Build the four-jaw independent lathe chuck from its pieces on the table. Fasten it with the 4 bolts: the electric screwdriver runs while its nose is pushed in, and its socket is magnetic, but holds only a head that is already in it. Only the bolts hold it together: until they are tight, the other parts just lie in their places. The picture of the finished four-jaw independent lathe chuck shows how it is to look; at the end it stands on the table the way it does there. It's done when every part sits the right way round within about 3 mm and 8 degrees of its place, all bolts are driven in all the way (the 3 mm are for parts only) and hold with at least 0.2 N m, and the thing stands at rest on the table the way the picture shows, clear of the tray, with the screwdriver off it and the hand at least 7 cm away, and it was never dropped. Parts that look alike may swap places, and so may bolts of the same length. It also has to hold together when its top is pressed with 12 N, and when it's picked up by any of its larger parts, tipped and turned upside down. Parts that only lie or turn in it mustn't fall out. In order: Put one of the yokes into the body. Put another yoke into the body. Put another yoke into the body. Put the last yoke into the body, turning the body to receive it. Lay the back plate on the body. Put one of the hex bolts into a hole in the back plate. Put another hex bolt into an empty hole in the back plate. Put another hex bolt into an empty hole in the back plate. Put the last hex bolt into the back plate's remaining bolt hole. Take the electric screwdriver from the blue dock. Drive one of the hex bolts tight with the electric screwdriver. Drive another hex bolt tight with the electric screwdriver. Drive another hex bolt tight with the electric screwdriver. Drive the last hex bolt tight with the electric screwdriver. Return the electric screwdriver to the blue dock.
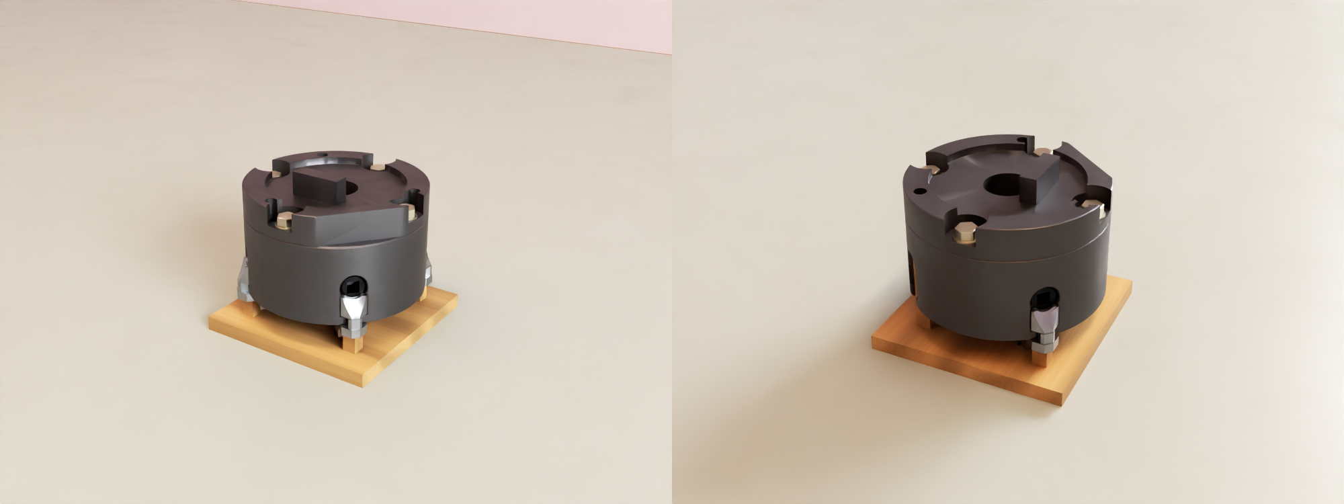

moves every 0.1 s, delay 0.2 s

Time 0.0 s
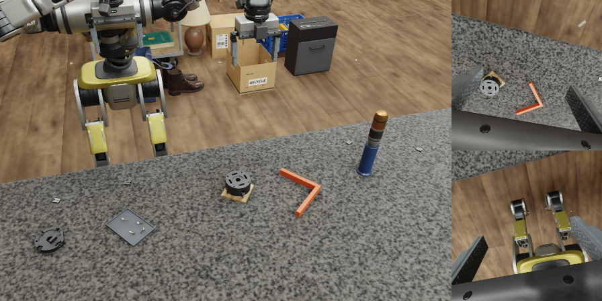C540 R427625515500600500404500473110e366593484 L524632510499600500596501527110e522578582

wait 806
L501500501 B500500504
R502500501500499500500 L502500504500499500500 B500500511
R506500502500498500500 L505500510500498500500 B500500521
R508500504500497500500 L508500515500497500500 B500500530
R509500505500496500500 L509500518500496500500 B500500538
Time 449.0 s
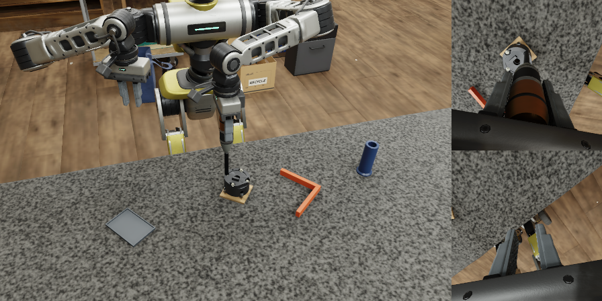C540 R441646474500600500402500518024e376617490 L504659458501600499478501597038e562596499

hold
hold
hold
hold
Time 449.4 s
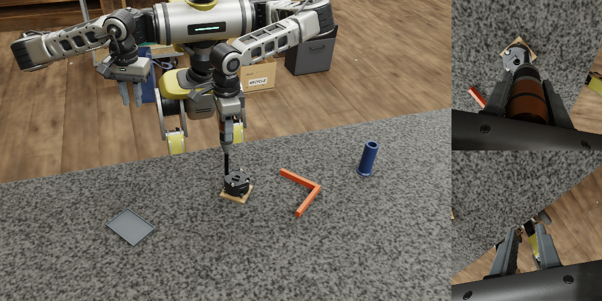C540 R441646474500600500402500518024e376617490 L504659458501600499478501597038e562596499

hold
hold
hold
hold
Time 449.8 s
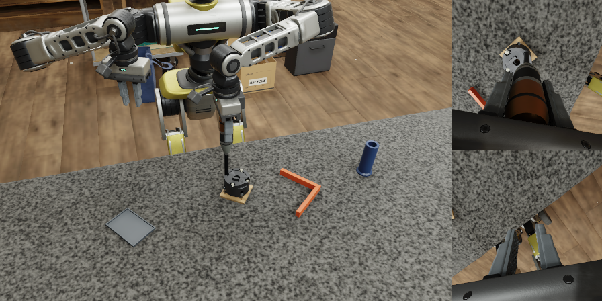C540 R441646474500600500402500518024e376617490 L504660458501600499478501597038e562596499

hold
L499504500
hold
hold
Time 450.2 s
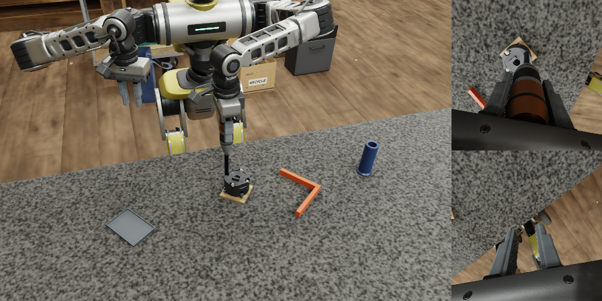C540 R441646474500600500402500518024e376617490 L504660458501600499478501597038e562596499

hold
hold
hold
hold
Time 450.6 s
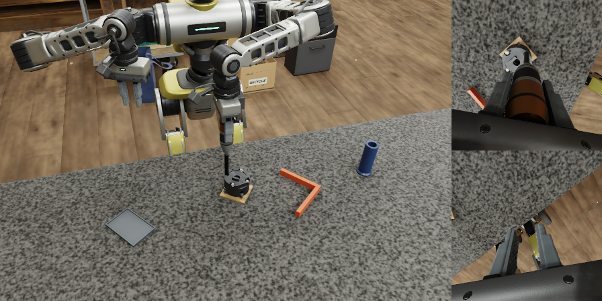C540 R441646474500600500402500518024e376617490 L504660458501600499478501597038e562596499

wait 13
L499499500
L499493499
L500487498
L501480495
L505484486
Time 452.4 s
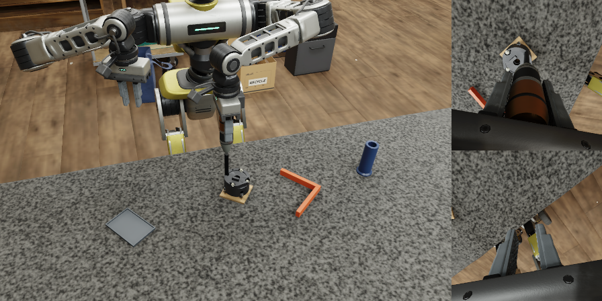C540 R441646474500600500402500518024e376617490 L504659458501600499478501597038e562596499

L510493476
L510501477
L508503484
L504501493
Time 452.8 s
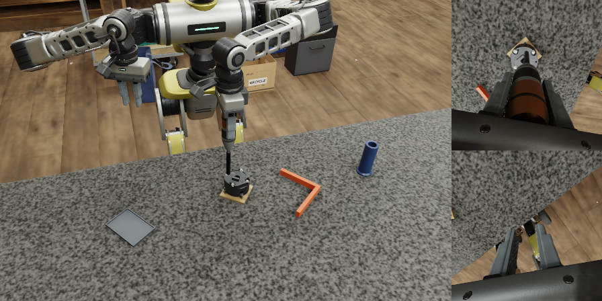C540 R441646474500600500402500518024e376617490 L506654452500600499478500597038e560595499

hold
L500499500
hold
L500499500
hold
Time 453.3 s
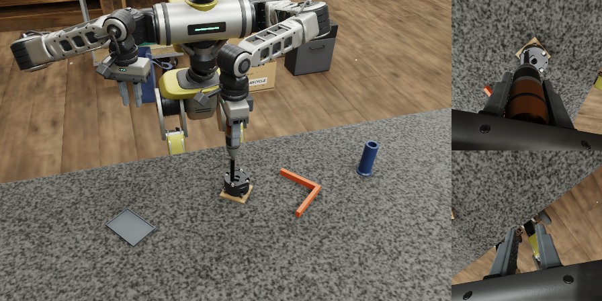C540 R441646474500600500402500518024e376617490 L508655448500600499478501597038e559597498

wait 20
L500502500
L500506499
L501507499
L501505500
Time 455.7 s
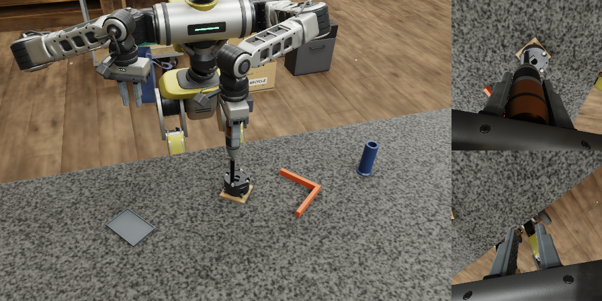C540 R441646474500600500402500518024e376617490 L508656448500600499478501597038e559597498

L501503500
L500503500
L499505500
L499505500
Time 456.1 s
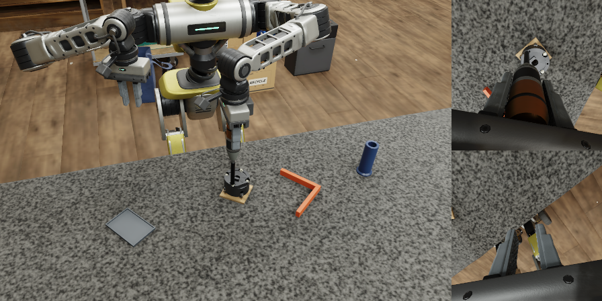C540 R441646474500600500402500518024e376617490 L508657447500600499478501597038e560598498

L499505500
L500506500
L500506499
L499506499
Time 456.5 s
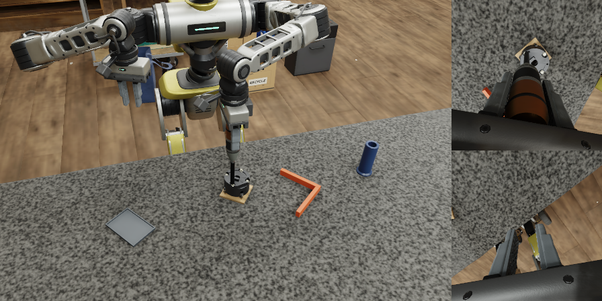C540 R441646474500600500402500518024e376617490 L508658448501600500478500597038e559599498

hold
L500504500
hold
L500505500
